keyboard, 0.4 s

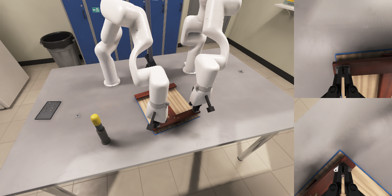R 38 592 409, -2 100 0, -92 -1 39, 5. L 276 594 514, 1 100 0, -95 1 -31, 6. Camera 658, -1 71 71, 100 2 0

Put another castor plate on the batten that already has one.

R> a1 f4 x5 L> f4 x5
